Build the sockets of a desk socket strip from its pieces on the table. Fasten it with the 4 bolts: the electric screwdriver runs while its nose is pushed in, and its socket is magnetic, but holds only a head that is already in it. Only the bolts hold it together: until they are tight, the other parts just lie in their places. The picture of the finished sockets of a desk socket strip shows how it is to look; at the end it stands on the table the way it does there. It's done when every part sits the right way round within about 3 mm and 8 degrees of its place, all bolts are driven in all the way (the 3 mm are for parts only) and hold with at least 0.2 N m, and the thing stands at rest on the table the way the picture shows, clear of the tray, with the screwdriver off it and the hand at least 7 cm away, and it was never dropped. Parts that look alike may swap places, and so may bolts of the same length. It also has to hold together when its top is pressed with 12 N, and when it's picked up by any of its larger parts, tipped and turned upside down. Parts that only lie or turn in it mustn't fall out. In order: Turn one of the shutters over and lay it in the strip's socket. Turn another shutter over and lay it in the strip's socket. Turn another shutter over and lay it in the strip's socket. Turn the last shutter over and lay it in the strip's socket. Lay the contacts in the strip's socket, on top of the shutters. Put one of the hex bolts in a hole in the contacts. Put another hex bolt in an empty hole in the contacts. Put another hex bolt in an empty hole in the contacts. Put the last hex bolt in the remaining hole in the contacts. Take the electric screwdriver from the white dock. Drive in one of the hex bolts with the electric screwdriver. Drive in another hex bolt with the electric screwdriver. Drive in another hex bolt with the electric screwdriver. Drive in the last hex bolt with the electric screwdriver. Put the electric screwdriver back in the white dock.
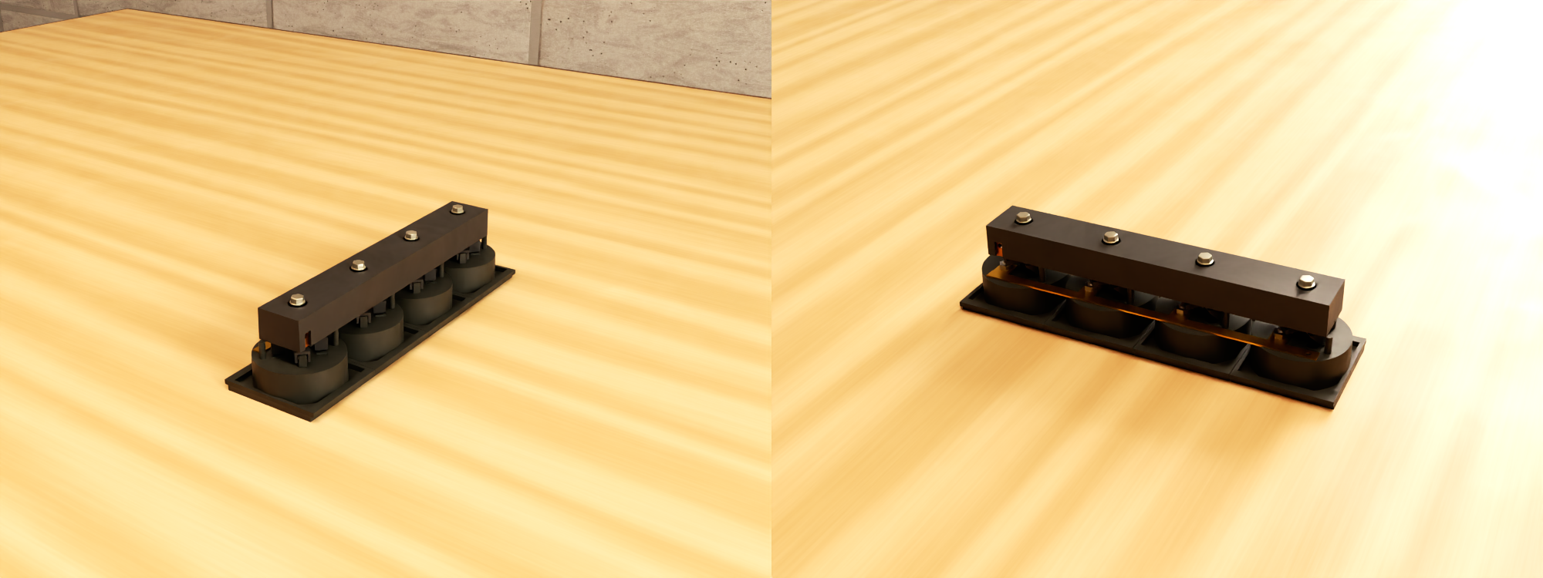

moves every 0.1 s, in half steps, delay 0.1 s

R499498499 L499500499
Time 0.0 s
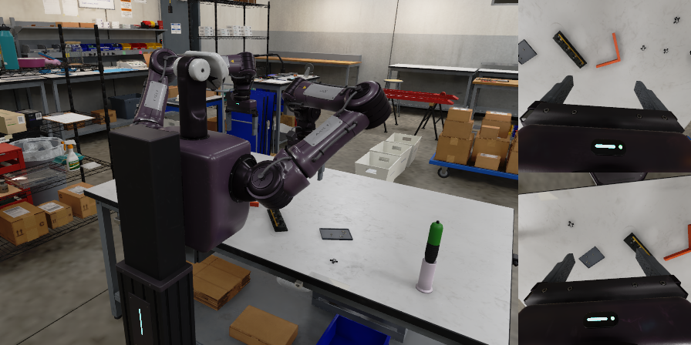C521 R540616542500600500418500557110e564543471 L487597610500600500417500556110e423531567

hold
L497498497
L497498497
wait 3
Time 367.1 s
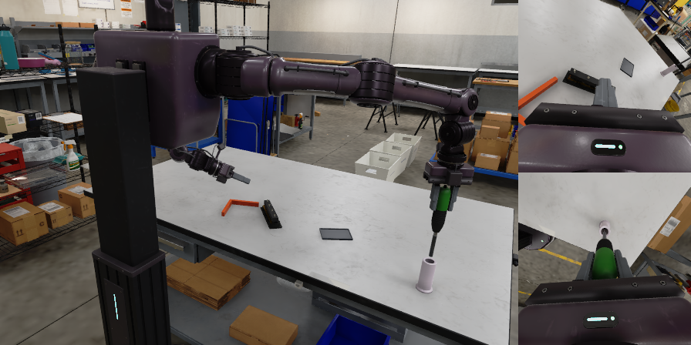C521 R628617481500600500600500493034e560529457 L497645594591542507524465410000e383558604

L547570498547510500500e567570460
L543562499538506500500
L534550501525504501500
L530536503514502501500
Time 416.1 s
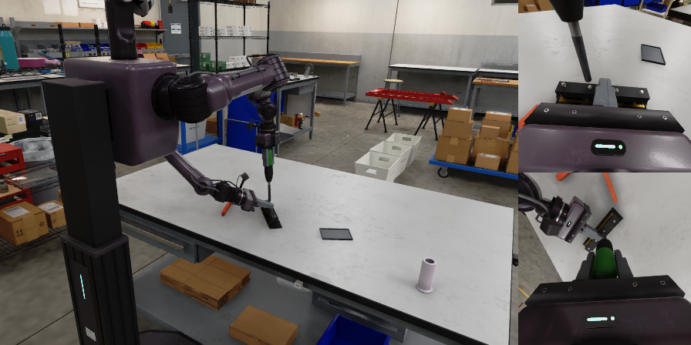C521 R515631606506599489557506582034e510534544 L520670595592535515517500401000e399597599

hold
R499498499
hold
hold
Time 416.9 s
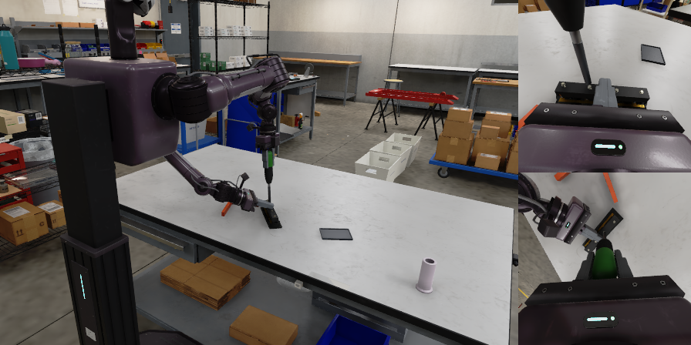C521 R515631606506599489557506582034e510534544 L520670595592535515517500401000e399597599

hold
hold
hold
hold
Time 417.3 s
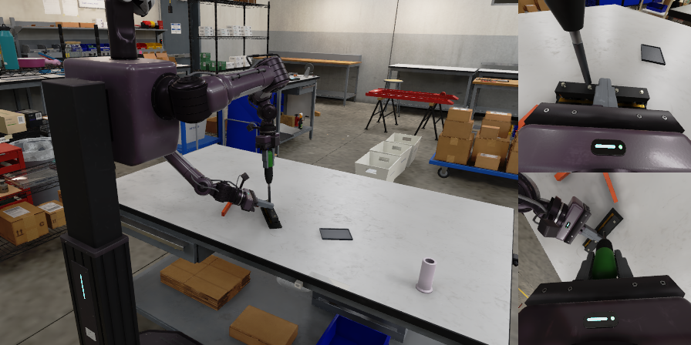C521 R515631606506599489557506582034e510534544 L520670595592535515517500401000e399597599

hold
hold
hold
hold
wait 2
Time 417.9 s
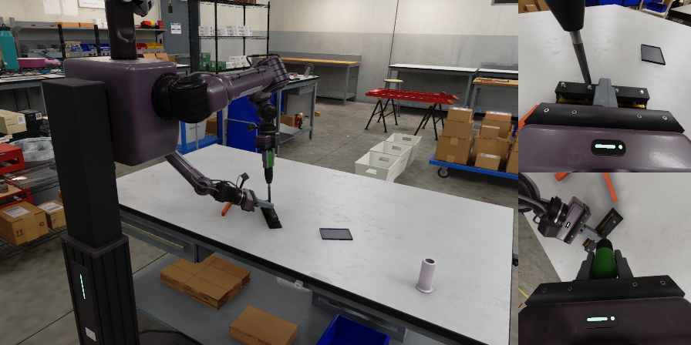C521 R515631606506599489557506582034e510534544 L520670595592535515517500401000e399597599

hold
hold
hold
hold
hold
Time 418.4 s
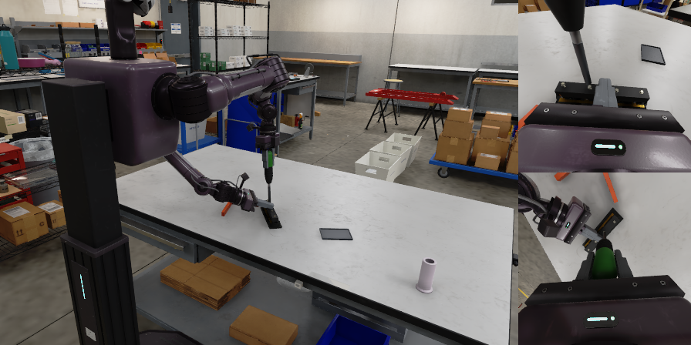C521 R515631606506599489557506582034e510534544 L520670595592535515517500401000e399597599

hold
hold
hold
hold
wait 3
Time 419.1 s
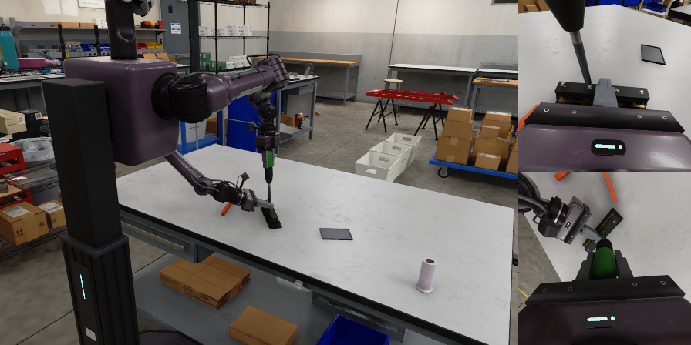C521 R515631606506599489557506582034e510534544 L520670595592535515517500401000e399597599

hold
hold
hold
hold
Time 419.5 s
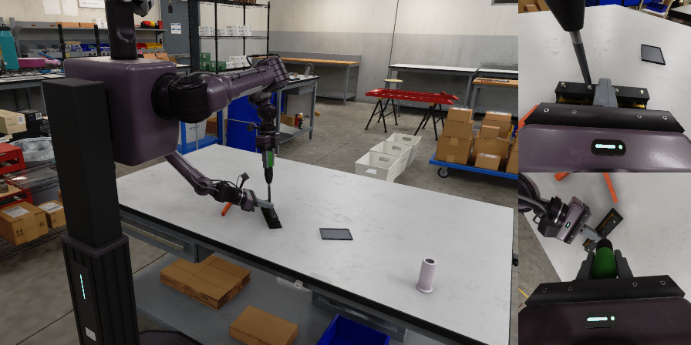C521 R515631606506599489557506582034e510534544 L520670595592535515517500401000e399597599

hold
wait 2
R499500499
R499504496
R499506496
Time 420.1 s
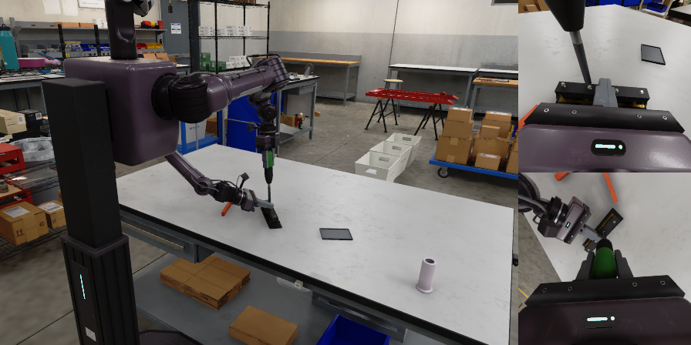C521 R515631606506599489557506582034e510534544 L520670595592535515517500401000e399597599

R499508496
R499508499
R500508497
R500508497
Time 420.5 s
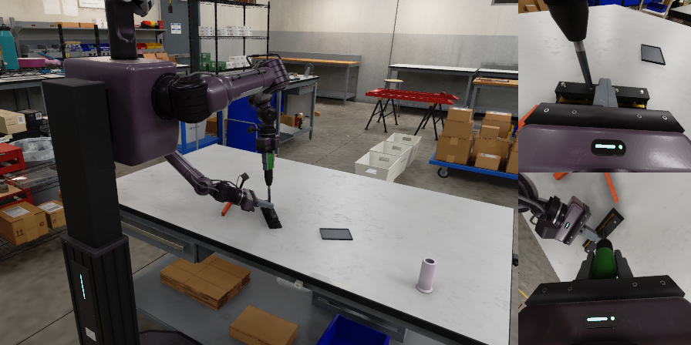C521 R515633605505599489557506582034e511535544 L520670595592535515517500401000e399597599

R500510497
R502510496503500500500
R503508492506500503500
R508508488510500505500
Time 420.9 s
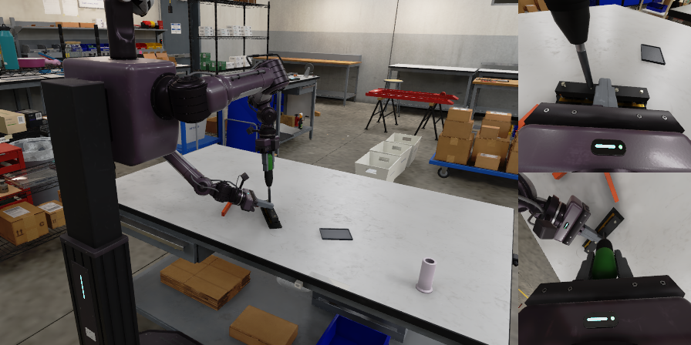C521 R515634605506599489557505582034e511536544 L519670595592535515516500401000e399597599

R509508483511500506500
R511506482511500506500
R509508483510500505500
R506508489507500502500
